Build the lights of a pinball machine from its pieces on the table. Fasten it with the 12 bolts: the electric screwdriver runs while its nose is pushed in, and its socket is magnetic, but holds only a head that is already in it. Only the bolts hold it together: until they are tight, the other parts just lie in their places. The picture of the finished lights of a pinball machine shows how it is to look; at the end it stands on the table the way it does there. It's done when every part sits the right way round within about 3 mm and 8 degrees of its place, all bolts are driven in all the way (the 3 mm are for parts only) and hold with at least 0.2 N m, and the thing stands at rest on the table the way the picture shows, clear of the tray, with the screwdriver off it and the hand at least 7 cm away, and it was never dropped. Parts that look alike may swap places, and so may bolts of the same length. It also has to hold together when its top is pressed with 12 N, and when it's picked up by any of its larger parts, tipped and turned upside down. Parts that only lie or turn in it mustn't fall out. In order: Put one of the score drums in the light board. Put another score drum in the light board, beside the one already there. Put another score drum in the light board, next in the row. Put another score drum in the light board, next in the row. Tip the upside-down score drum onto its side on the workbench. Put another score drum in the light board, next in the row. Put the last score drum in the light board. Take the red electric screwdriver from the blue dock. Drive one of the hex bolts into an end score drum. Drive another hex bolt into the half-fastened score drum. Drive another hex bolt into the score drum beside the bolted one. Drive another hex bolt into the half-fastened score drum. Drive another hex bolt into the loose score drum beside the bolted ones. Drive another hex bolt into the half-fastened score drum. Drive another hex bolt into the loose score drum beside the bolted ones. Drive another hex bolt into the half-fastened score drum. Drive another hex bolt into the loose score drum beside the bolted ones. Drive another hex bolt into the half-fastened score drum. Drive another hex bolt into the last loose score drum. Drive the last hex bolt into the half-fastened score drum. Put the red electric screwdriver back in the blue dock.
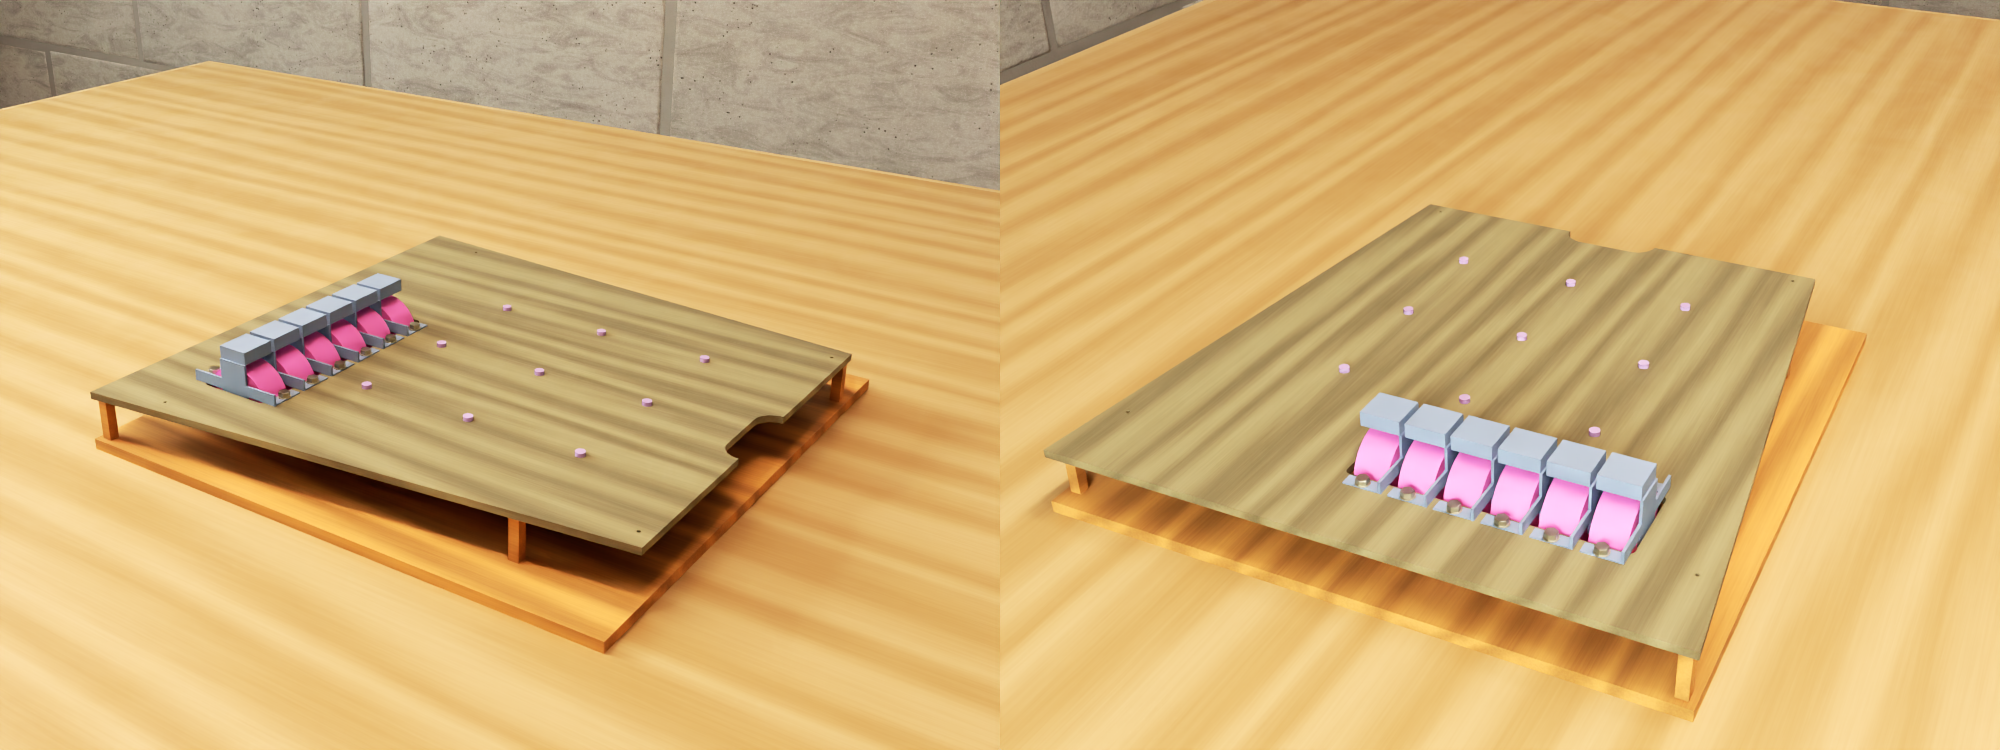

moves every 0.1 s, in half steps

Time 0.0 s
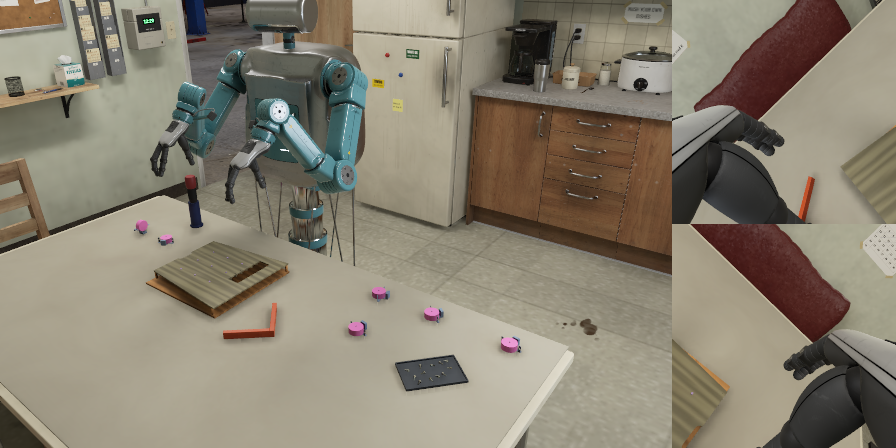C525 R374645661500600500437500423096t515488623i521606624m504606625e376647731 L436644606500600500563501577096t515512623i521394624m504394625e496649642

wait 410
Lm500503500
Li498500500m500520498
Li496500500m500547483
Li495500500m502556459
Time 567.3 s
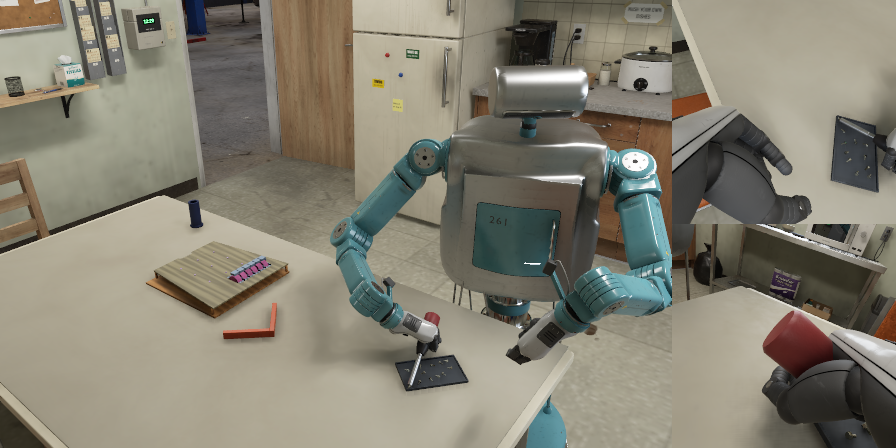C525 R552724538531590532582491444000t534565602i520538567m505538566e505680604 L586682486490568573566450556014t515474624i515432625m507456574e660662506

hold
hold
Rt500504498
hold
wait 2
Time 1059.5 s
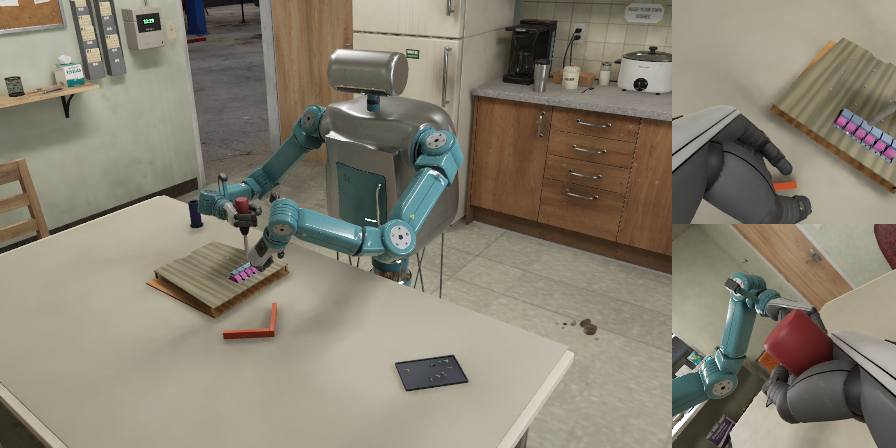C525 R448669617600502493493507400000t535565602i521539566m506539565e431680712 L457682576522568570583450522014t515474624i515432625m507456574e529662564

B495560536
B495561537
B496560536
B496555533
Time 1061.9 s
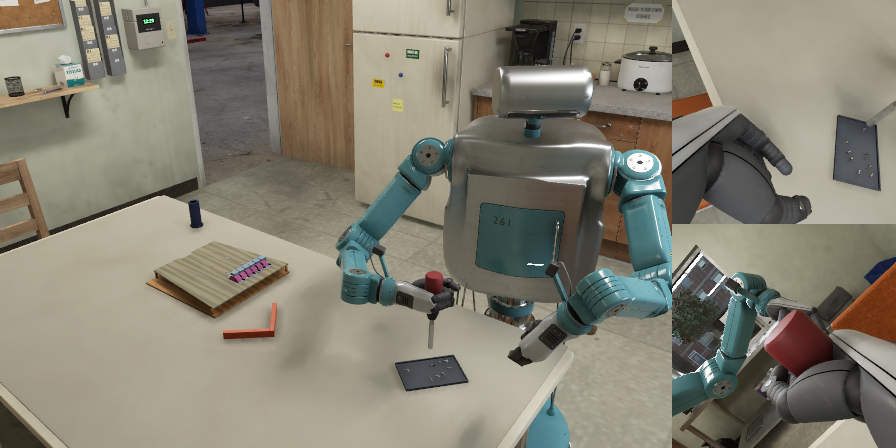C525 R561669518593502536535507407000t535565602i520539566m506539566e509680595 L586682485491568573566450555014t515474624i515432625m507456574e661662504

Rm499508492
hold
hold
Rt499503498
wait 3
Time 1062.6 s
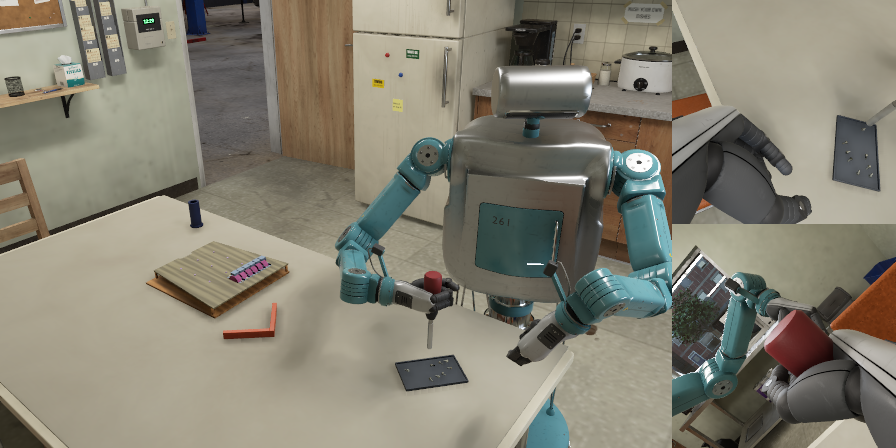C525 R561669518593502535535507407000t535565602i520539566m505539566e508680595 L586682485491568573566450555014t515474624i515432625m507456574e661662504

Rm501508493
hold
hold
Ri501508491m500508492
hold
hold
hold
hold
hold
hold
hold
hold
hold
hold
Rt499502499
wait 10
Rt500502498
hold
hold
hold
hold
hold
hold
Rt499502499m499507491
hold
hold
hold
Rm500508492
Ri501508490
hold
Rm501508492
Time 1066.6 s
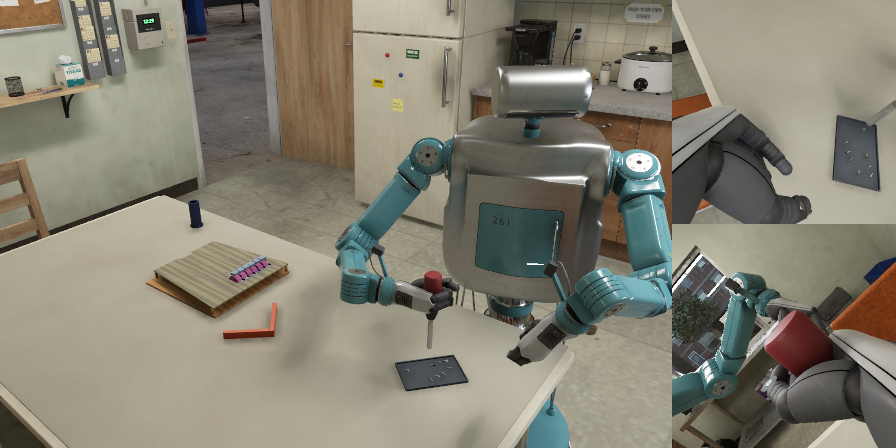C525 R561669518593502535535507407000t534565601i520539566m505538565e508680595 L586682485491568573566450555014t515474624i515432625m507456574e661662504

Rt500502499
hold
hold
Rt499502499
Ri501508491
hold
hold
Rm500508493
hold
hold
hold
hold
hold
hold
hold
Ri502508491
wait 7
Ri501508491
hold
hold
hold
hold
hold
hold
Rm499508492
hold
hold
Ri501509491m500508492
hold
hold
hold
hold
Rt500503498
Rm501508492
hold
hold
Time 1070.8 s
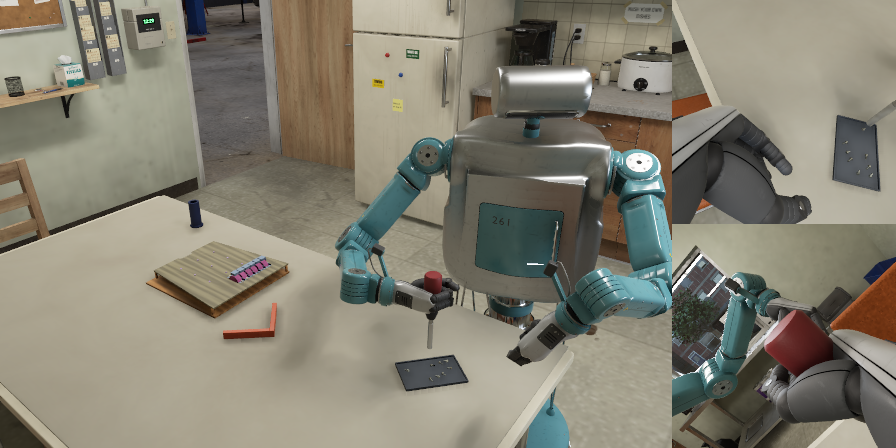C525 R561669518593502535535507407000t535566602i520539566m506539566e508680595 L586682485491568573566450555014t515474624i515432625m507456574e661662504

hold
R500500500
R502518500500496502500
R504544501500492500500
R504566501500490500500
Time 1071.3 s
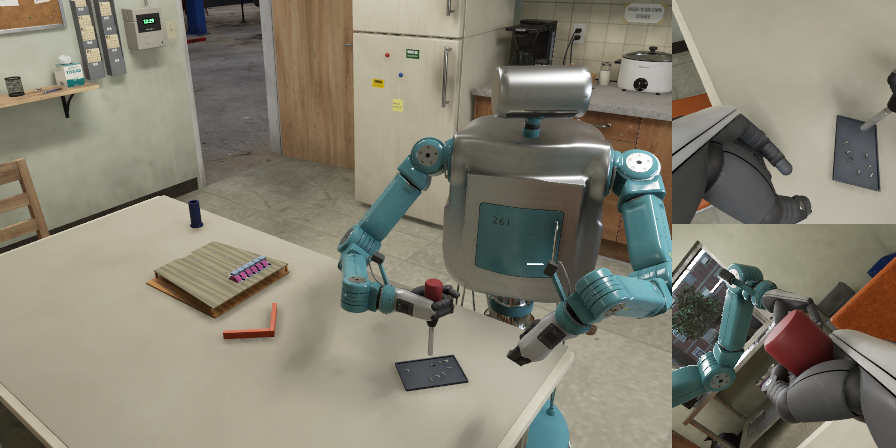C525 R561675518592502539539507408000t535566602i520539566m506539566e510681594 L586682485491568573566450555014t515474624i515432625m507456574e661662504

R505576503500488502500t499502499m500508492
R504564501498490502500
R502542500i501508491
R500524500
